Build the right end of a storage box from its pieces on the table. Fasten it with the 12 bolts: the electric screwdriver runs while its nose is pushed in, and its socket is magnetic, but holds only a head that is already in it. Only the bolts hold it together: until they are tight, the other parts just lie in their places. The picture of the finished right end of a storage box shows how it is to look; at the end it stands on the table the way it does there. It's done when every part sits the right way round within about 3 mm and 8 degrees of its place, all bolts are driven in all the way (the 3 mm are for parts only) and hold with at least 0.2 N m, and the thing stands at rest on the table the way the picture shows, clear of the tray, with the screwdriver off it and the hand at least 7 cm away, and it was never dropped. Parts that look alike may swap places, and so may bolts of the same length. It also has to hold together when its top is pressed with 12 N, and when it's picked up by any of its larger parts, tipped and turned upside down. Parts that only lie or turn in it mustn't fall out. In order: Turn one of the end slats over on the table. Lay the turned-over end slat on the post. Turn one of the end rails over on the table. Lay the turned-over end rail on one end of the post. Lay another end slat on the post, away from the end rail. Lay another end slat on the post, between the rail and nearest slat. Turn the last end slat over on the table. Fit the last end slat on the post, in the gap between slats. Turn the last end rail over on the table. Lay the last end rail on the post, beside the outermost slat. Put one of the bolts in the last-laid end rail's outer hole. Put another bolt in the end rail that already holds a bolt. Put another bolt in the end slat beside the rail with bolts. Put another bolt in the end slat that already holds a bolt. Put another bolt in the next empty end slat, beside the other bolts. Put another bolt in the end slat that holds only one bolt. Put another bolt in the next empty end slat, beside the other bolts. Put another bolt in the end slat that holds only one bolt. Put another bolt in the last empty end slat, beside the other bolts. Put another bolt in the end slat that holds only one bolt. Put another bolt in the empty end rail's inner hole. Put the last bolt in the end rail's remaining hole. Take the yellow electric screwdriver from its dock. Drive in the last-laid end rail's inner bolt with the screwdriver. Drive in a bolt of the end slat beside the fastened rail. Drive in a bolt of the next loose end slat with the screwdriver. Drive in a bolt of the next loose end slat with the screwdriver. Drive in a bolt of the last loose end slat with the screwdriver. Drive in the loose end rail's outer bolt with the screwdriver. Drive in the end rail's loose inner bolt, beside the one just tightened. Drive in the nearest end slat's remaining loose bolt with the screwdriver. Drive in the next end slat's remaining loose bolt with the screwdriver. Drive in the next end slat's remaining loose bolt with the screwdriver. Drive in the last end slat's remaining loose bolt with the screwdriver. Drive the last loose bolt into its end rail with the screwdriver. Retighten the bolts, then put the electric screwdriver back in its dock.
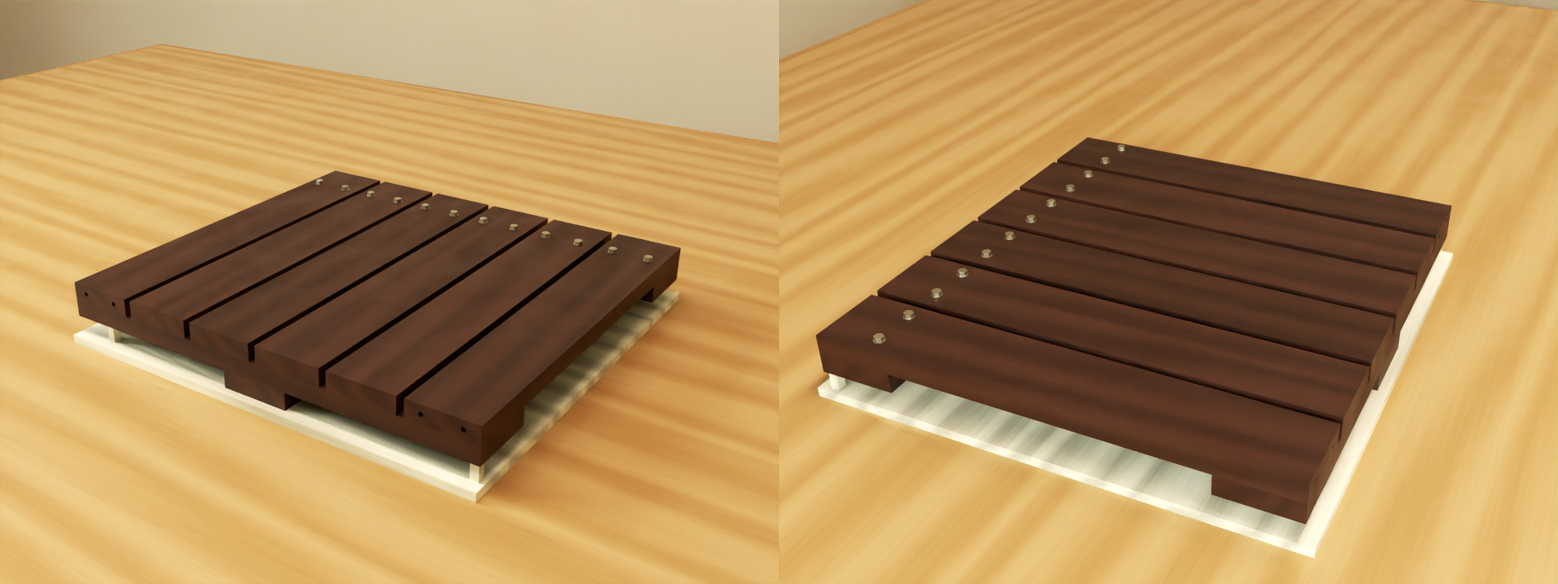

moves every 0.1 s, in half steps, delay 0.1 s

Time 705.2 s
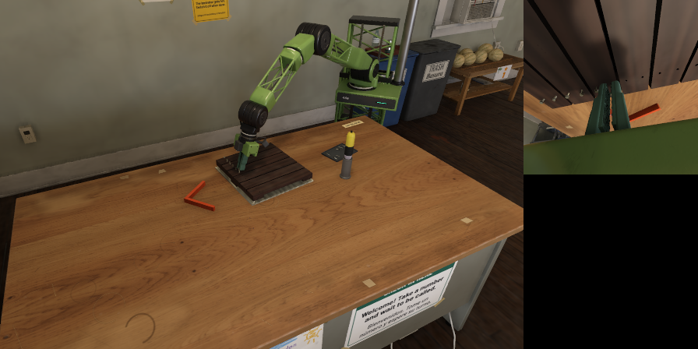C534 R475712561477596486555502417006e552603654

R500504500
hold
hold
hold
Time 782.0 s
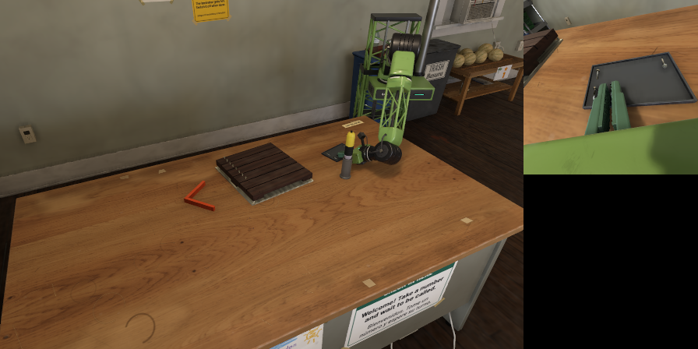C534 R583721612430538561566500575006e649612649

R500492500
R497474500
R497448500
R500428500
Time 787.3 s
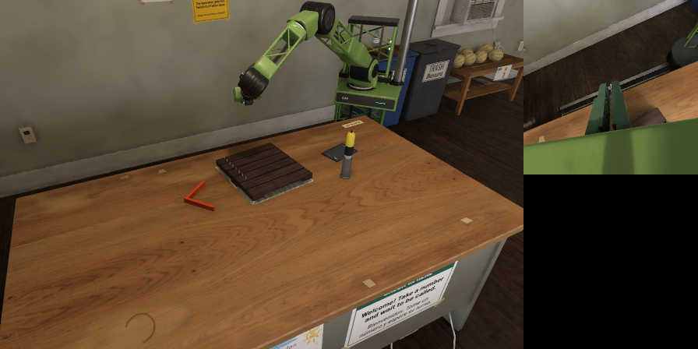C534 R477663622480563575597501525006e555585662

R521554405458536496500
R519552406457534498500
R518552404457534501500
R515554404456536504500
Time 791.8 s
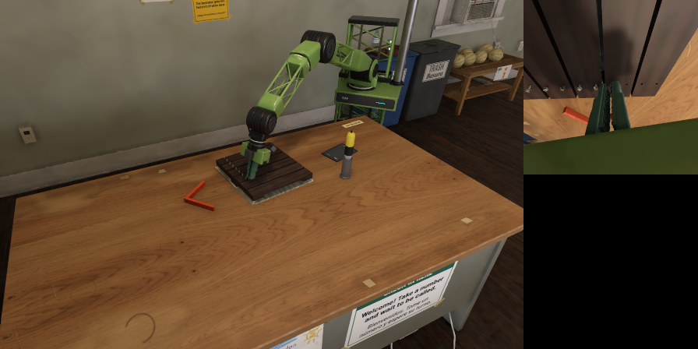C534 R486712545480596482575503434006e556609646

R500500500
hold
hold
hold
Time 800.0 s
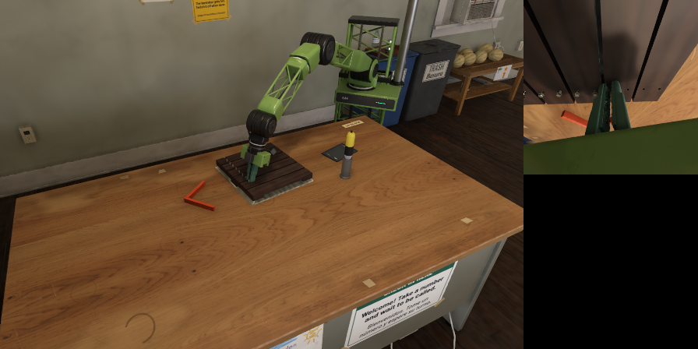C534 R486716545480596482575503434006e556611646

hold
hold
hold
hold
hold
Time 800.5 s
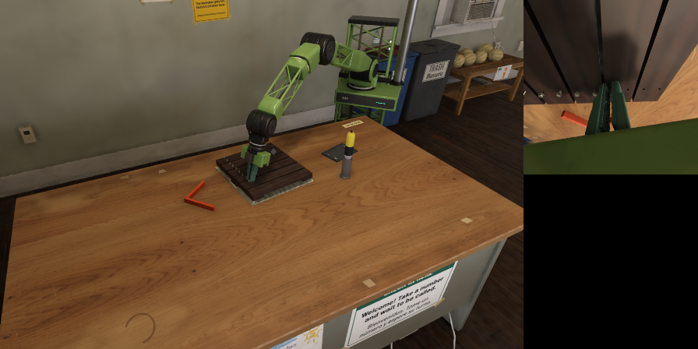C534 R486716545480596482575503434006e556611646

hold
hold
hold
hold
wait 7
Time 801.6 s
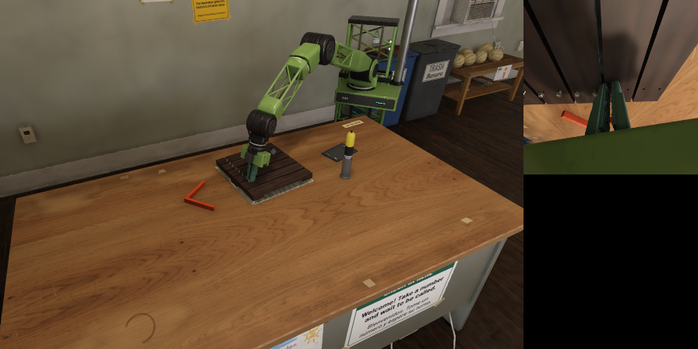C534 R486716545480596482575503434006e556611646

hold
hold
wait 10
R500500500500500500515
R500500500500500500507
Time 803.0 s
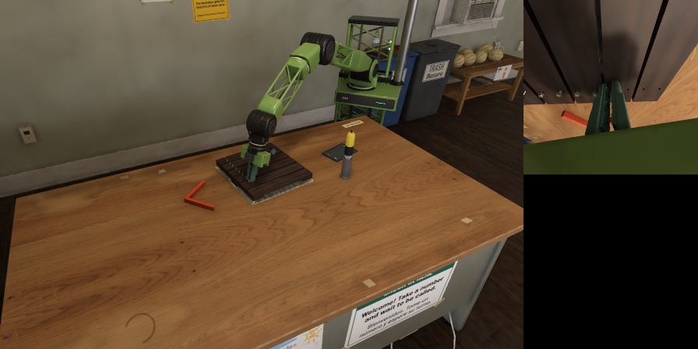C534 R486716545480596482575503434006e556611646

hold
R500504500
R500498500
R500480500
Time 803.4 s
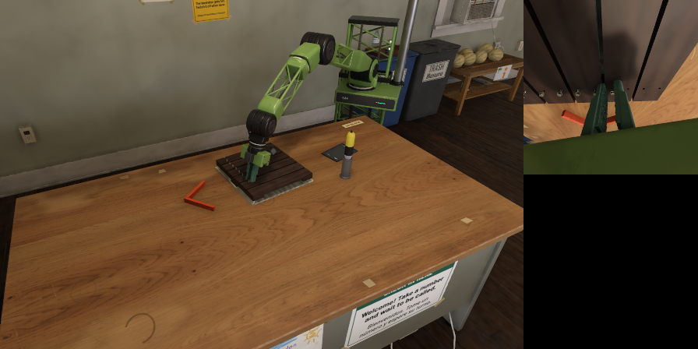C534 R486715545480596482575503434013e556610646

R500458497
R502452499
R500464500
R500480500
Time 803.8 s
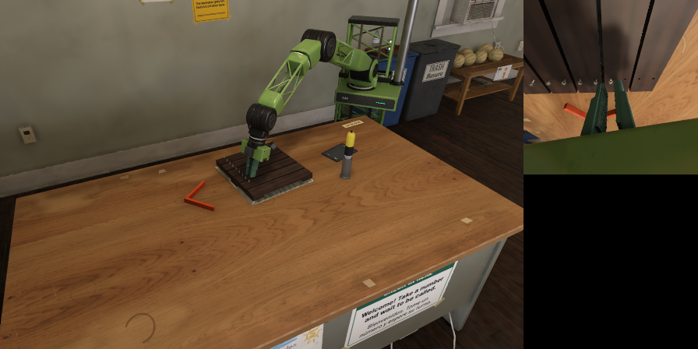C534 R486708545480596482575503434013e557607647

R500492500
hold
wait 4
B499500501
B493506507
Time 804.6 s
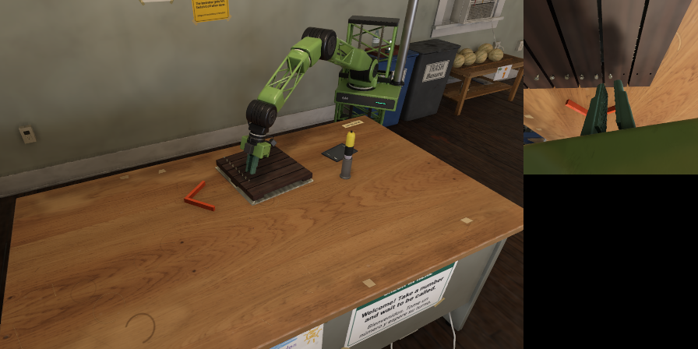C534 R486706545480596482575503434013e557606647

R500500500 B483516517
R504498499500500500500 B475523525
B476522524
B485514515
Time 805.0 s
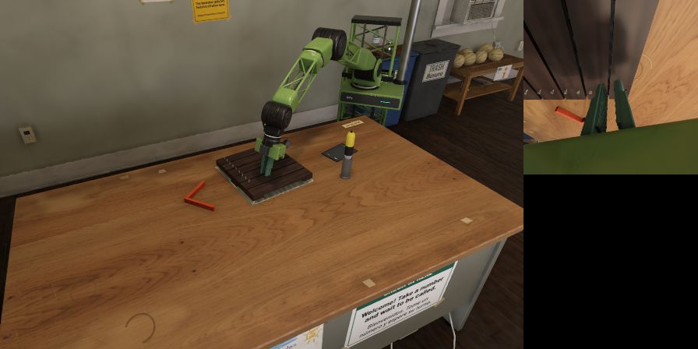C534 R505706541482597481578503438013e572606647

hold
hold
hold
hold
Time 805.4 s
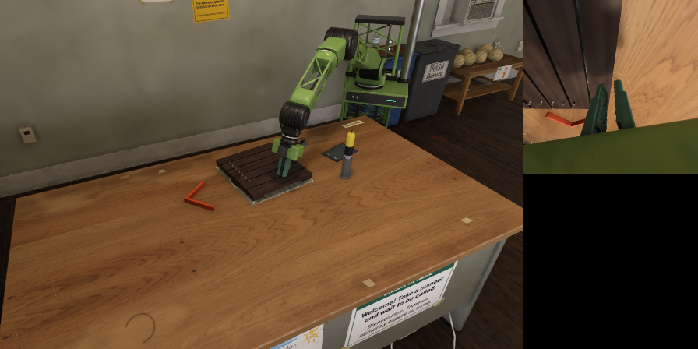C534 R516706540482596481580503439013e580606648

hold
hold
hold
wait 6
R505486507503498500500
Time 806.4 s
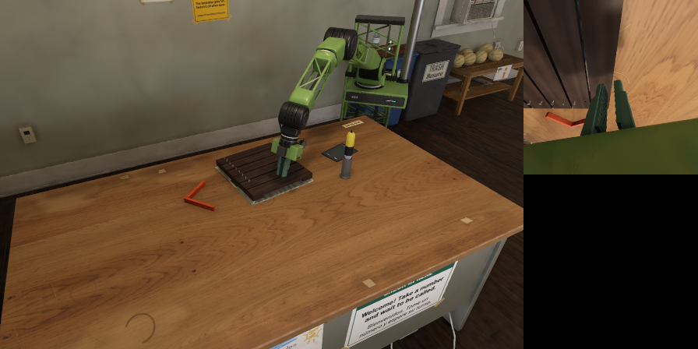C534 R516706540482597481580503439013e580606648

R509464513504496499504
R518438522509496499500
R522422528513494498497
R526408530513492498500
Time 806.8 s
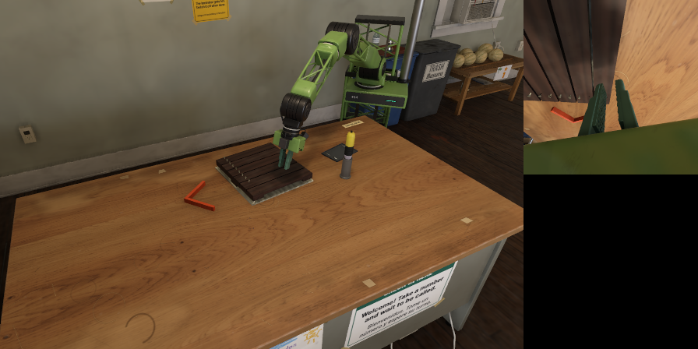C534 R519696544483597485581505442017e582601649

R527402535513490498500
R533404536516490498500
R537406538520490498503
R540414546522488497500
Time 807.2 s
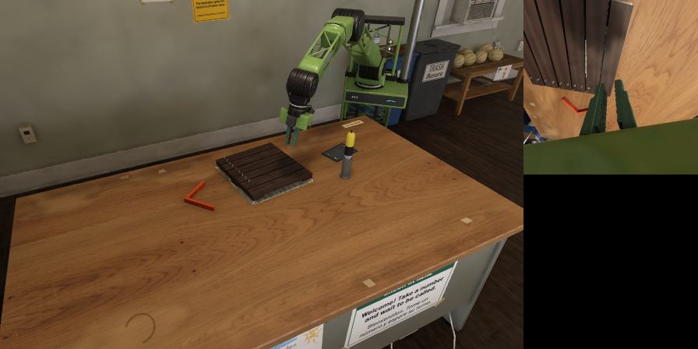C534 R526675551485599495585510449015e586589654

R543418553525486497500
R548422561527484496500
R555430564529482496503
R560436570534482496500
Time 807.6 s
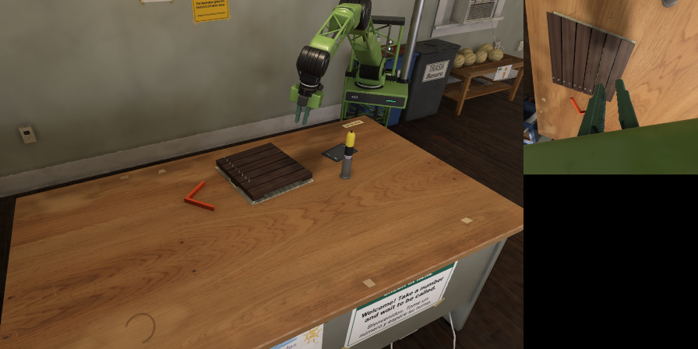C534 R535658563487598511591517461021e593578658

R562444571535480495503
R564456577535480495500
R567468585538478495500
R568484586541478496500
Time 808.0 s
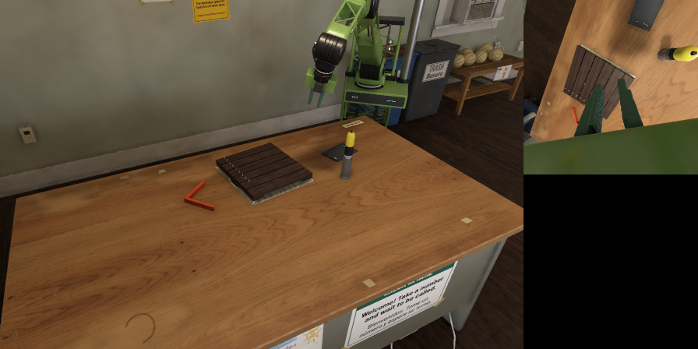C534 R549646580486593533596521480024e602568662

R568500586541478496504
R569516584540478494500
R568528582538480495500
R564540577537480496500
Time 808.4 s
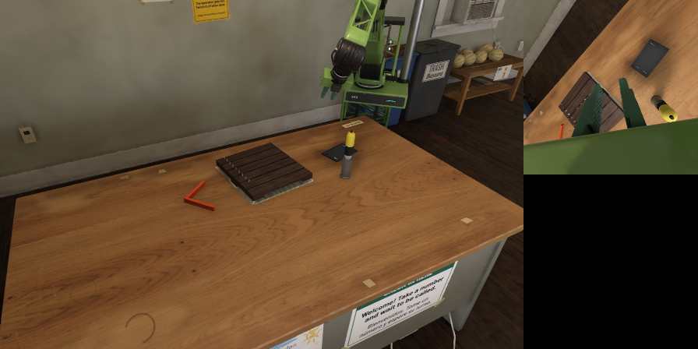C534 R564647598482581556598520503028e611560666

R561550572535482495504
R555560564533484494500
R550568560529484496500
R545574556528486498500
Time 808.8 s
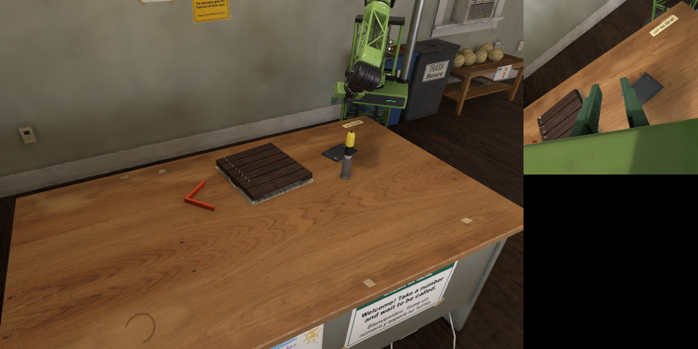C534 R576659613475566571597514521032e619558664

R538580554525488497500
R533586547522488497500
R532586541519490499503
R529590534516492498500
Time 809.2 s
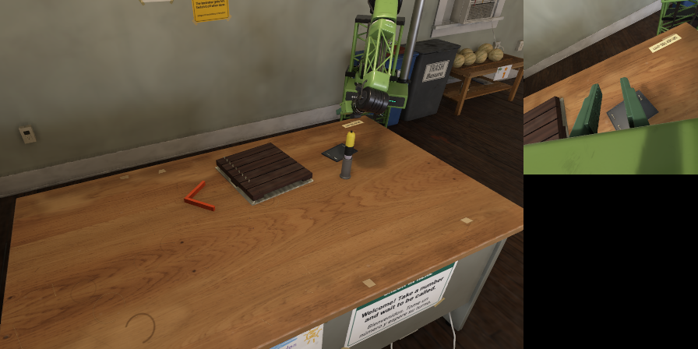C534 R584676625469553579594508532033e624564658

R528588532516492498500
R525590532513494498500
R524594527513494498500
R522590524512494499500
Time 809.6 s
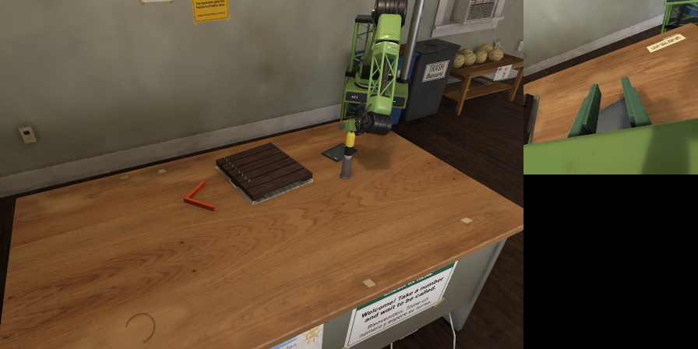C534 R590696632465544583592503538035e627575649

R520584518509494499500
R513568508504496499500
R510550497
R507528495500500500500
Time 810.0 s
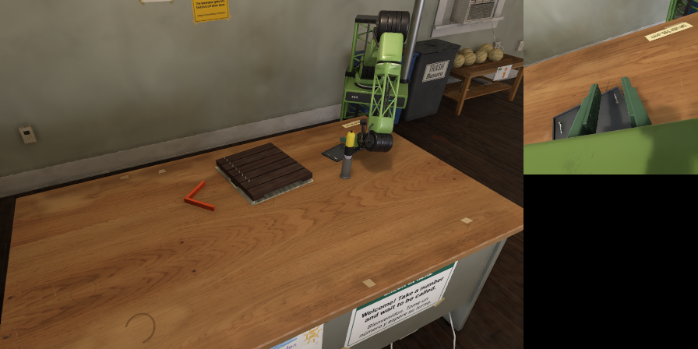C534 R594713635461539584591500542035e629588640

R503510498
hold
hold
hold
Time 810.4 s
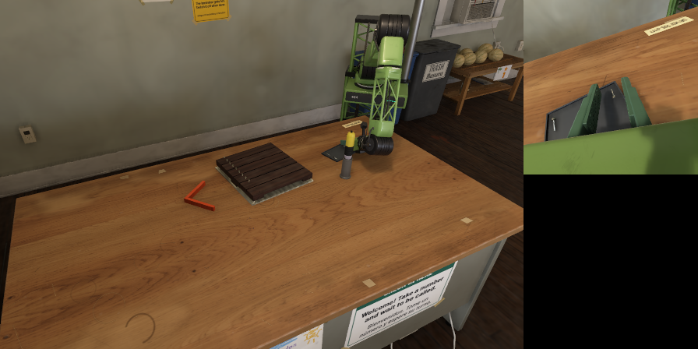C534 R594715634462539584591500542035e629591638

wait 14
R500500500500500500492
R498502501
R497506502500500500483
R497508502
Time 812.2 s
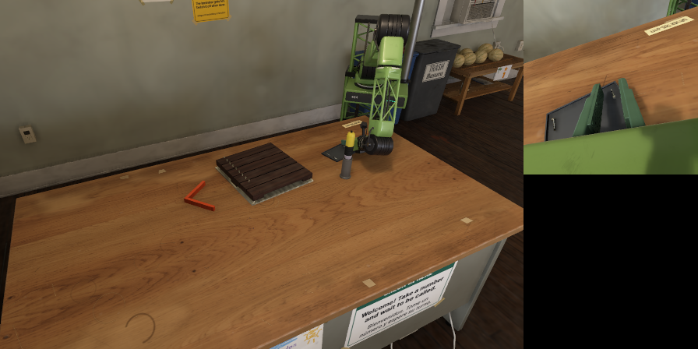C534 R594716634462539584591500542022e629591638

R497508502500500500497
R497508502
R497508502
R498508501
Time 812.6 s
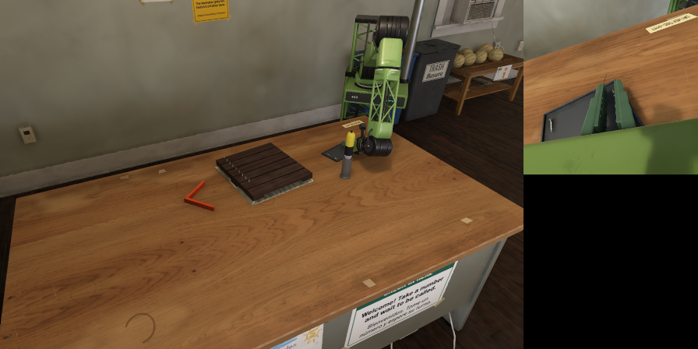C534 R594718635462539584591500542013e628592637

R500508500
R502508499
R500508500
R500506500
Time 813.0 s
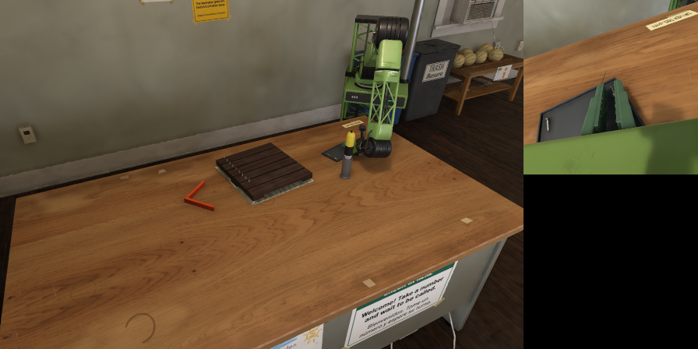C534 R594719635462539584591500542013e628594637

R499506498
R499506498
R500500500
hold
hold
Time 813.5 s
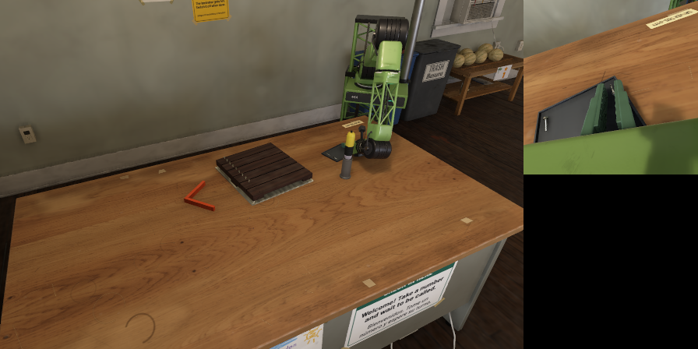C534 R593720635462538584591500542013e628595636

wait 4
R499500498
R495500496
R492502496
hold
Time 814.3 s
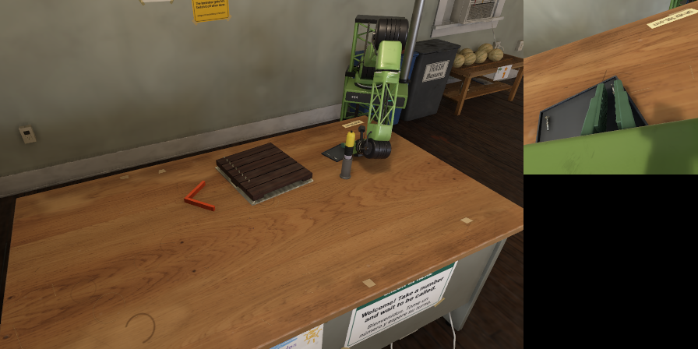C534 R593720634462539584591500542013e628595636

R499504498
R500506500
R500508500
R500500500
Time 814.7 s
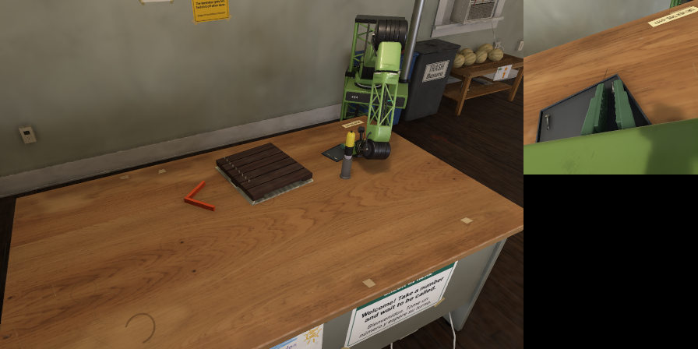C534 R592721634462539584591500542013e627595636

hold
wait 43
R500500503
R498498504
R496498505
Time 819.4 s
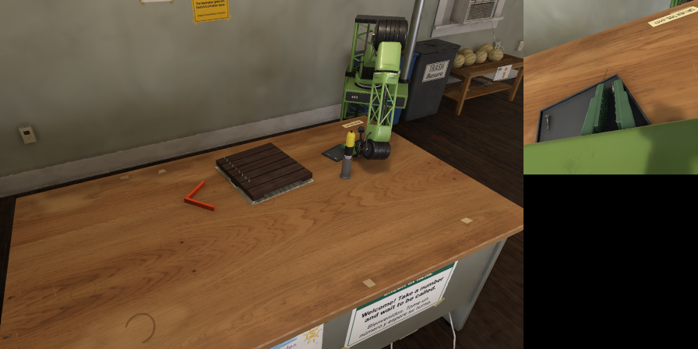C534 R592721634462539584591500542013e627595636

R498502504
hold
hold
R500502500502502499487
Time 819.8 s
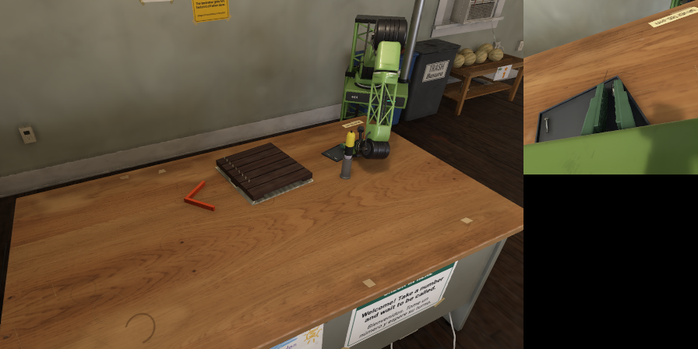C534 R592721635462539584591500542013e627595636

hold
R500500500500500500500
hold
R500498500
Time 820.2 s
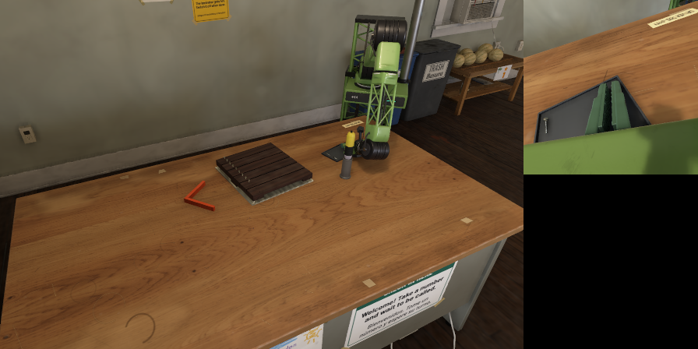C534 R592721635462538584591500541006e626595636

R502482499
R502460499
R500436500
R499418498
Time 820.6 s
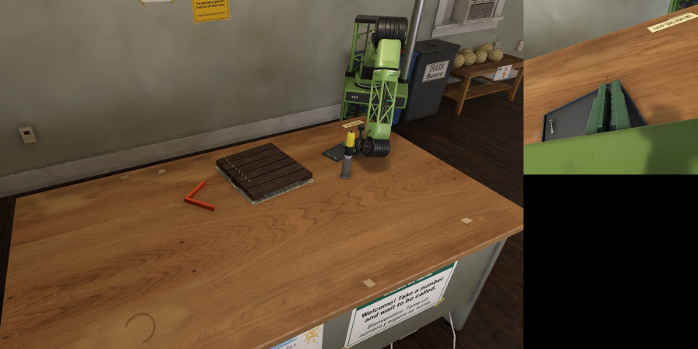C534 R592717635462538584591500541006e627592638

R499408498
R500406500
R500406500
R500406500
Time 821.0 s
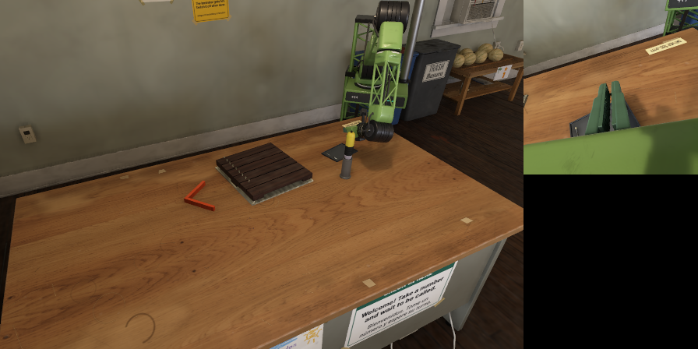C534 R592697634462539584591500541006e629578646

R501406502
R500404503
R498404501
R499406498
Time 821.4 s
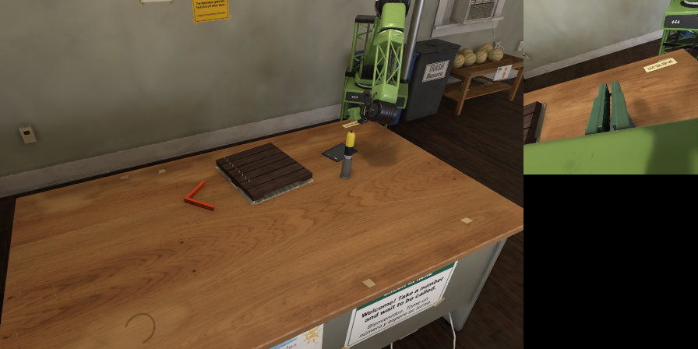C534 R592676635462539584591500541006e631565656

R502412499
R500422500
R498440501
R498460501
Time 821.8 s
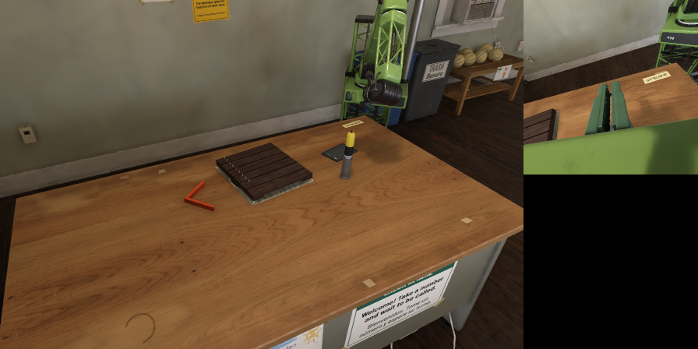C534 R592657635462539584591500541006e632555665

R500480500
R500494500
hold
hold
